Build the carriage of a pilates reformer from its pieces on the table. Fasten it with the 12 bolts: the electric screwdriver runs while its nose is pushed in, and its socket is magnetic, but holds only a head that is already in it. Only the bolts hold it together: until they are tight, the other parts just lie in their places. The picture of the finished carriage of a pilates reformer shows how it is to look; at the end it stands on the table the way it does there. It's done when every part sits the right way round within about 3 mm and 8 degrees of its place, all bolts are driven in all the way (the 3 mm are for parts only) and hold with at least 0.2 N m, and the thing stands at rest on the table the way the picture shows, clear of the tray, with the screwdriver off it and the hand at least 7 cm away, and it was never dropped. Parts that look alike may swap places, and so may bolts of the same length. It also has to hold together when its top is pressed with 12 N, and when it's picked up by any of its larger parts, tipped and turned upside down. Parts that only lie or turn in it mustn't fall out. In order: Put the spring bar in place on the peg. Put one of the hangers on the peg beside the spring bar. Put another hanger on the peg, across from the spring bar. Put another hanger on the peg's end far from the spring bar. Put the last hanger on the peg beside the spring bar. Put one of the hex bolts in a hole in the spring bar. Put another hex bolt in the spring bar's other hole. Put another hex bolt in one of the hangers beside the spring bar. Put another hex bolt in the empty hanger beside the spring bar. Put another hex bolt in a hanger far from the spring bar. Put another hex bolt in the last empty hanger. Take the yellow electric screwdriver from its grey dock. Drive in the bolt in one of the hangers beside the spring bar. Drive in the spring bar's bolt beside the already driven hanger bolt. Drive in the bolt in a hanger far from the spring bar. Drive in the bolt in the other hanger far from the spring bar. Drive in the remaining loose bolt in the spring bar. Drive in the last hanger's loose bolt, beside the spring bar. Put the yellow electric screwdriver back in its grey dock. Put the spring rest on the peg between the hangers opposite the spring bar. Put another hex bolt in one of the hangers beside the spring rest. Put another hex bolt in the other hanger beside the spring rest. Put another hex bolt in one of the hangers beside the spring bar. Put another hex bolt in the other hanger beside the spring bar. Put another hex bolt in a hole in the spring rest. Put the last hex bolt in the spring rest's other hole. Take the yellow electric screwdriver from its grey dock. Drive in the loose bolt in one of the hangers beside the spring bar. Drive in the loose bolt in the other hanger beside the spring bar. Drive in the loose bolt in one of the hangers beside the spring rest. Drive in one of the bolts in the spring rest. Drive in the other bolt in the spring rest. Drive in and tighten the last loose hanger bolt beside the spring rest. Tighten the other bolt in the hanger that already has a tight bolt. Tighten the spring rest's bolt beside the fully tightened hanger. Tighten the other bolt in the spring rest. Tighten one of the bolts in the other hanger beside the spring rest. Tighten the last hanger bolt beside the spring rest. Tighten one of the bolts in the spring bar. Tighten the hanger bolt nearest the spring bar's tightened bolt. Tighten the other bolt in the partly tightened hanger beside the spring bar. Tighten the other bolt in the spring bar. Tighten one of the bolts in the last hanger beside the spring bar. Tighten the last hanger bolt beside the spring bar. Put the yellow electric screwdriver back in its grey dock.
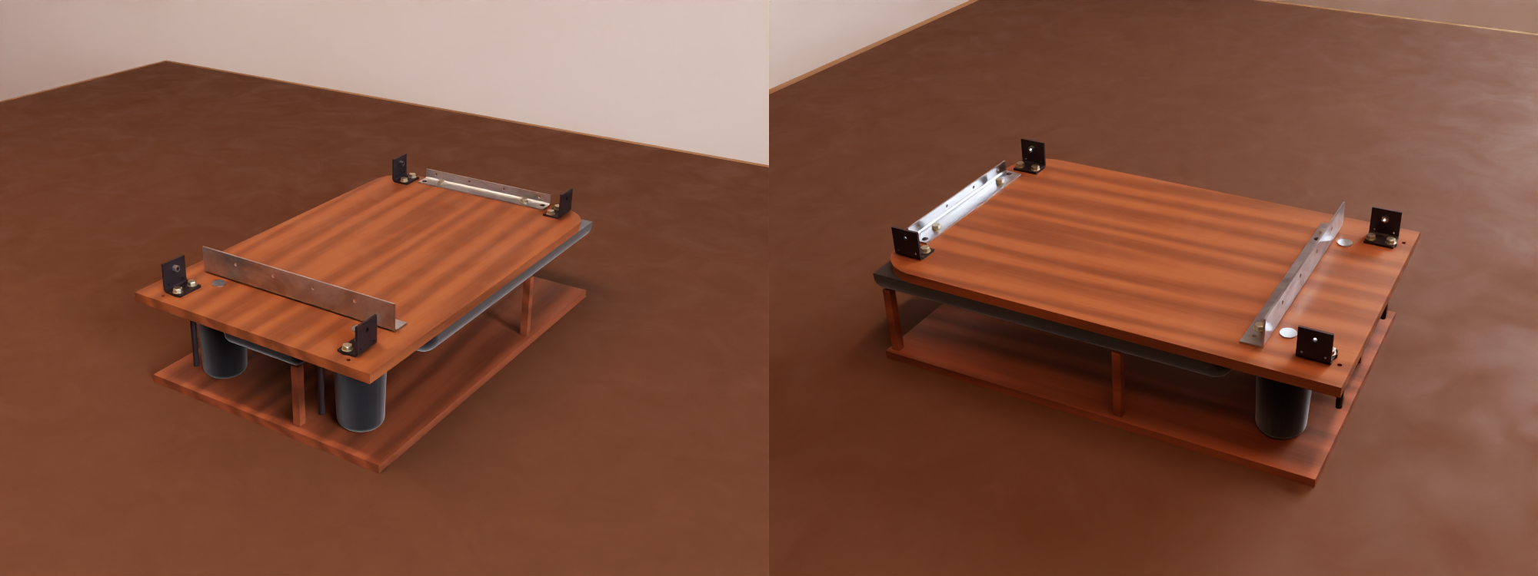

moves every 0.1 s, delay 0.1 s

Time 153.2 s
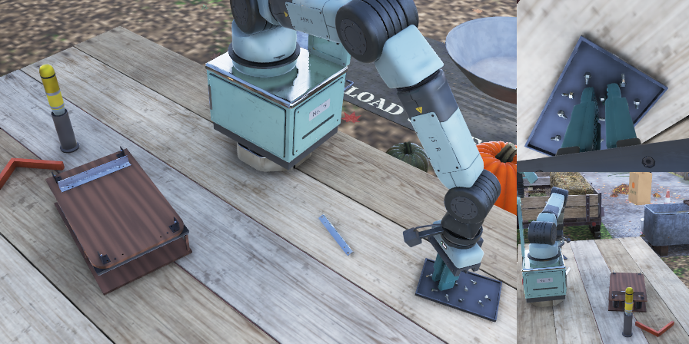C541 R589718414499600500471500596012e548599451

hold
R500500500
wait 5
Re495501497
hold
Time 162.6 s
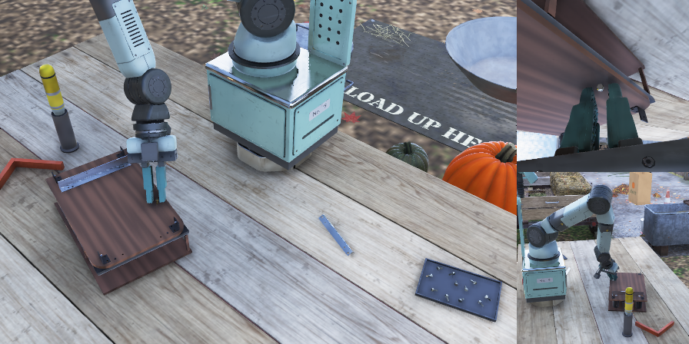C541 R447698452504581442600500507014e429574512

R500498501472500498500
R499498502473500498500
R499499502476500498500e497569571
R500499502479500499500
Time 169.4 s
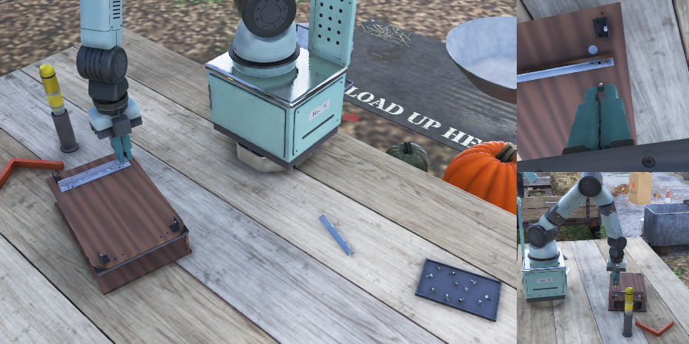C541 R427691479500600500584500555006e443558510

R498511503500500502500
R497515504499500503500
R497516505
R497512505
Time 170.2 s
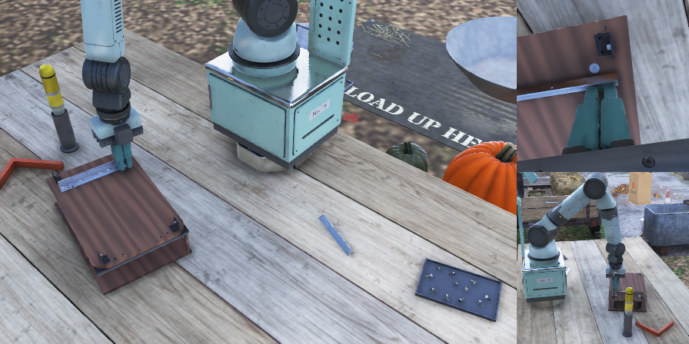C541 R425699481497600499584503555006e441562503

R500501500
R500501501
R500502501
R500502500
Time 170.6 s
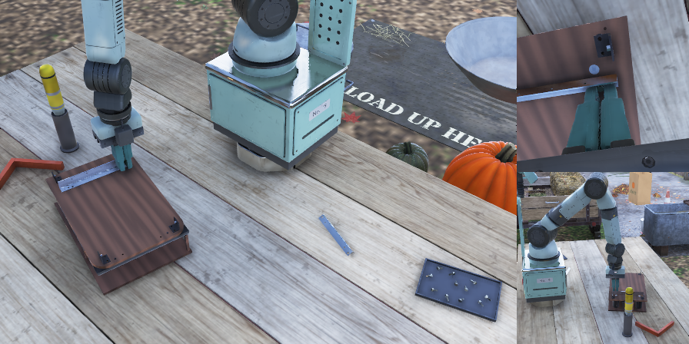C541 R425699481496600499584504555006e441562502

hold
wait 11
R500500500
R500499500
hold
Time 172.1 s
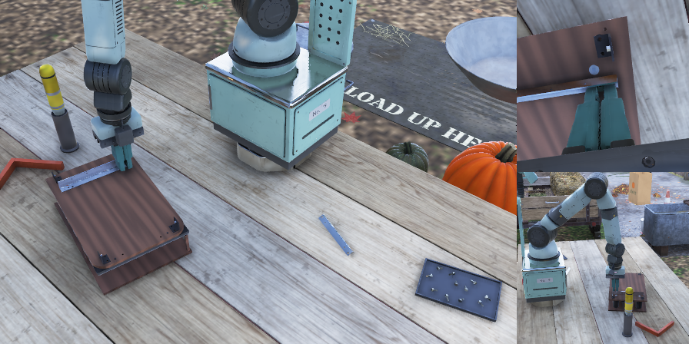C541 R425699481496600499584504555006e441562502

R501499500
hold
R501500499
R500501499
R500502500
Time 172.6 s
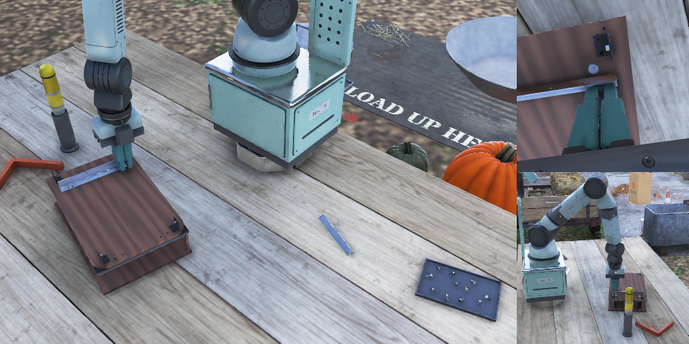C541 R426699481496600499584504555006e442562502

hold
R500501500
hold
hold
hold
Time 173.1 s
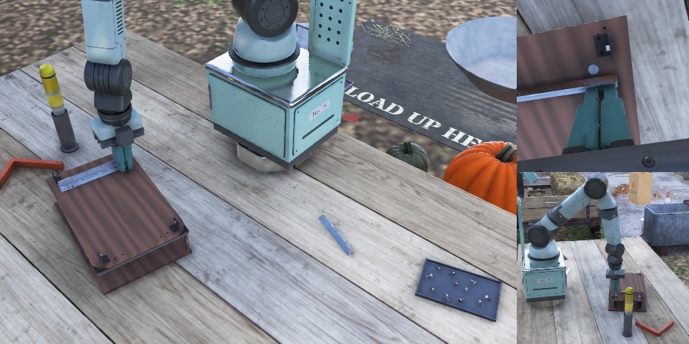C541 R426699481496600499584504555006e441562502

hold
hold
Re501500497
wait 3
R500501500
R500502500
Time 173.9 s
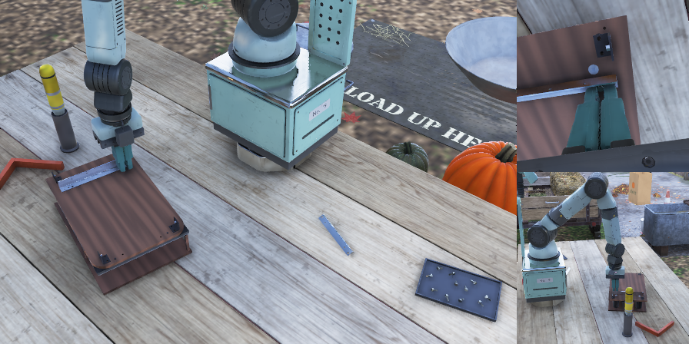C541 R426699481496600499584504555006e442562501

R500502500
hold
R500501500
R499501500
hold
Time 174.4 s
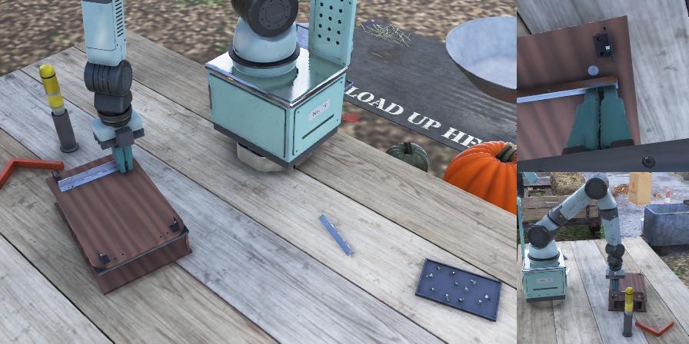C541 R426700481496600499584504555006e442563500

R500500499
R501501500
hold
hold
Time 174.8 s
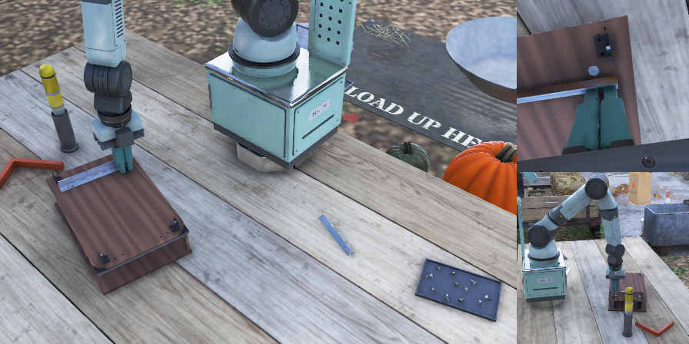C541 R425700481496600499584503555006e441563500

hold
R500501500
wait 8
R500501500500500500514
R500501500500500500510
hold
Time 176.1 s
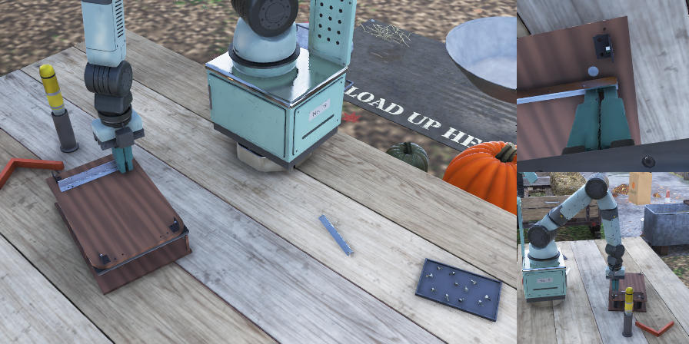C541 R425700481496600499584504555006e442563500

hold
hold
hold
R500499499
R501497499
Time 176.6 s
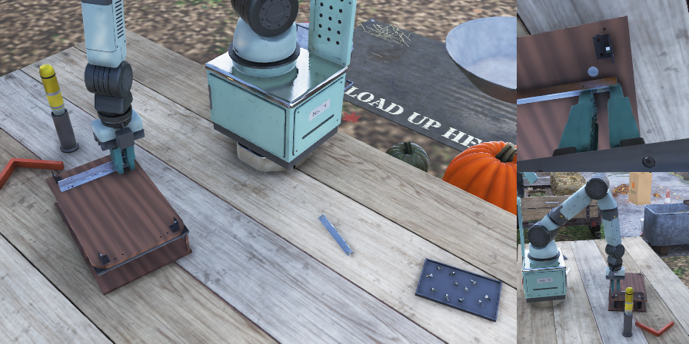C541 R426701481496600499584504555016e441563500

R502495497
R503491495
R504489494
R503490495
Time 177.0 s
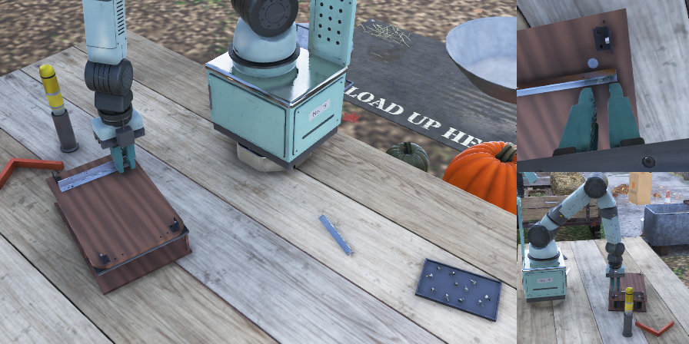C541 R426698480496600499584504555016e443562500

R503493496
hold
hold
hold
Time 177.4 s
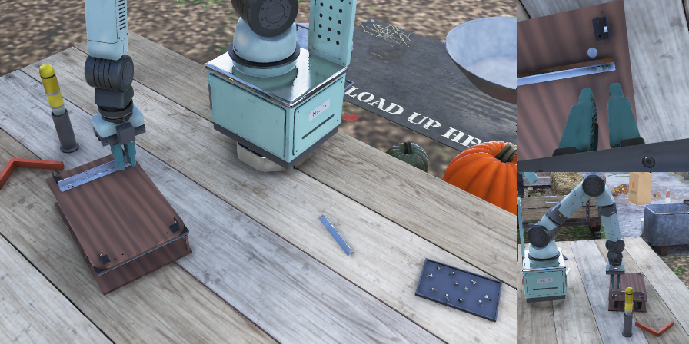C541 R427696479496600499584504555016e444560502

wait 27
R501500499
R504498495
R510495490
R520494481
R530496473500499499496
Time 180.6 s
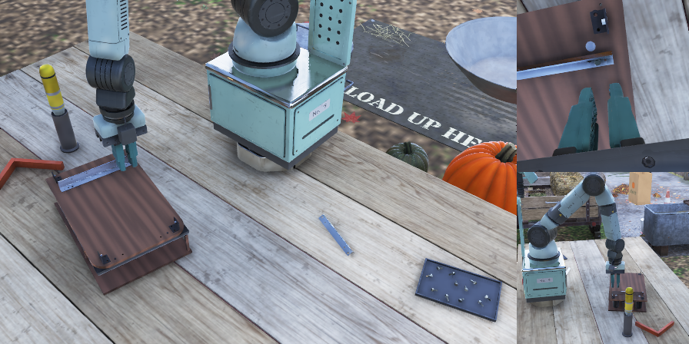C541 R429695477496600499584504555016e446559501

R537499468
R541501467
R545502467
R546502468
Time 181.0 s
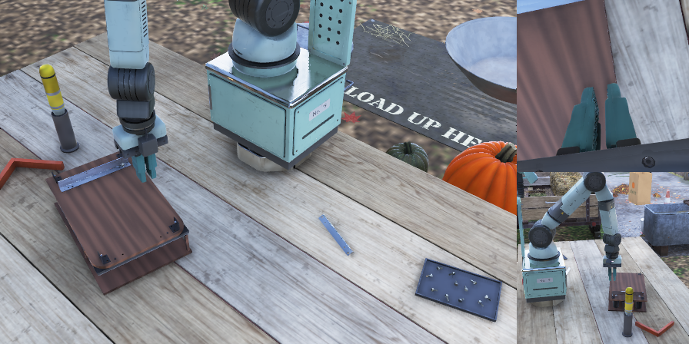C541 R443694465497600500583503556012e454557489

R546502469500499500500
R546503469
R545503469500499499500
R544503469
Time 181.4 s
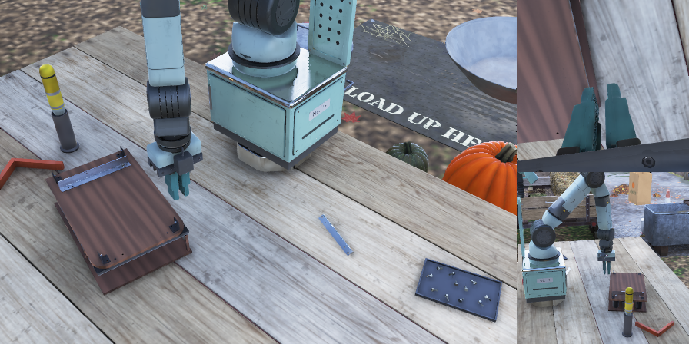C541 R462695452496600500583503556012e468558476

R544503469
R545504469500499500500
R544503469
R545503469500499499500
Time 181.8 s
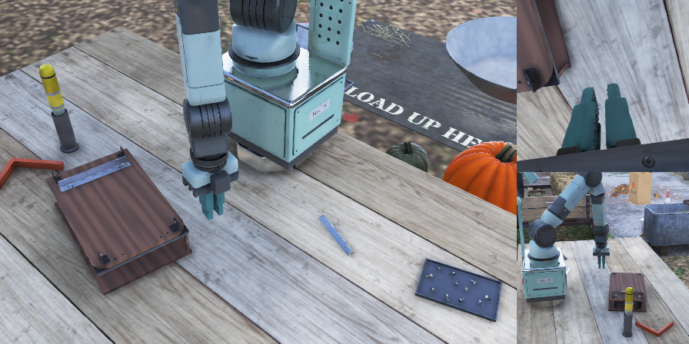C541 R480696439497600500582503557012e480560467

R545503471
R548504471
R550504471500499500500
R549504473
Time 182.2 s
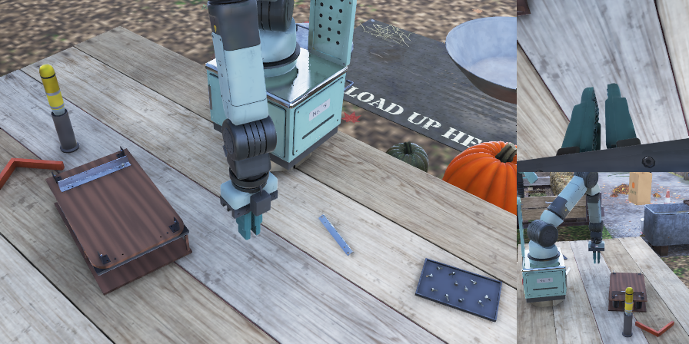C541 R498697427498600500582502557012e491564460

R547504475
R548504475500499499500
R548505476
R551505476
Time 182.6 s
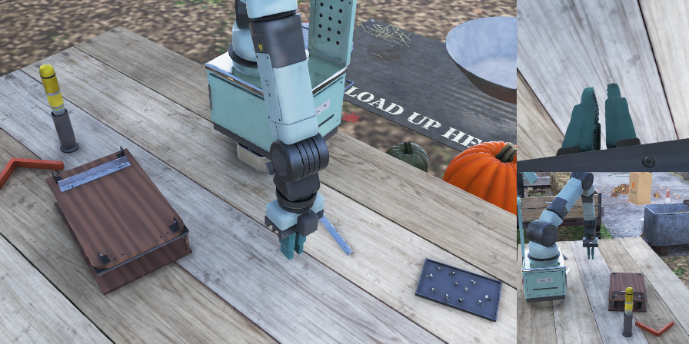C541 R518699417498600501581502558012e503569454

R551506477
R551507478
R550508481500499499500
R551508483
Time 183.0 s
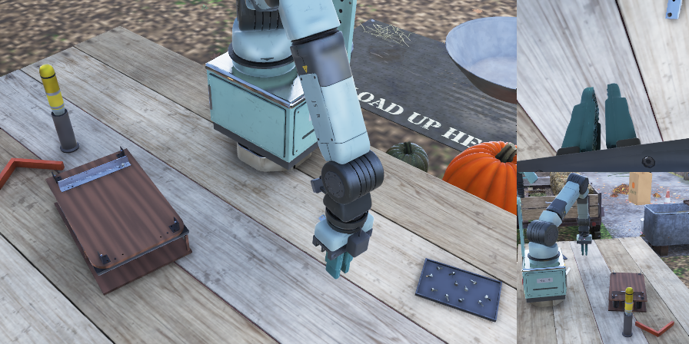C541 R539702407498600501581501559012e515577450

R551507486
R552507488499499500500
R553508489
R553509491
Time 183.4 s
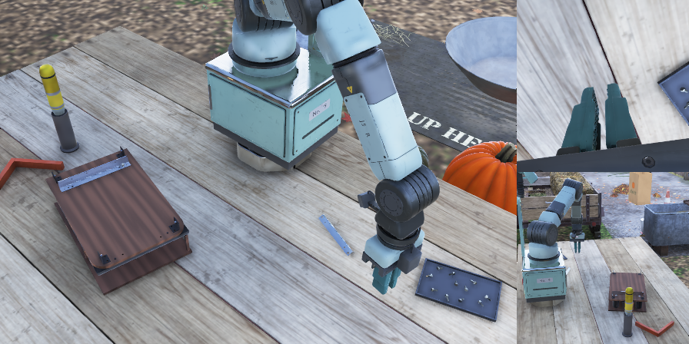C541 R560704401498600501580501560012e527587447

R553509493
R554509495500499499500
R554509498
R552509500
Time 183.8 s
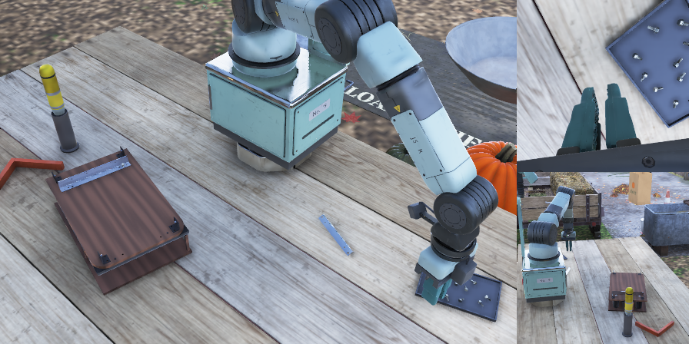C541 R582708398499600501580501561012e540599447

R549510502
R543510503
R529508502
R518506502
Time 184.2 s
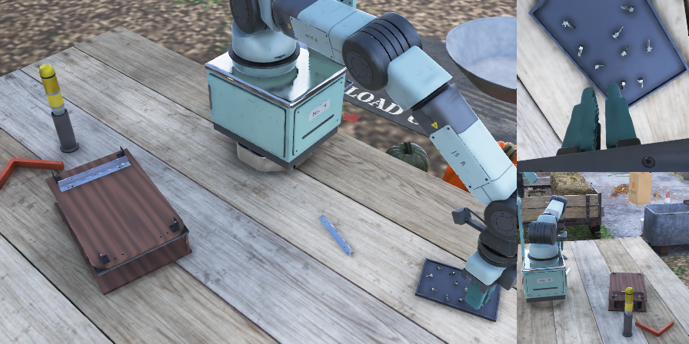C541 R601712399499600501579500561012e553614451

R507503500
hold
hold
hold
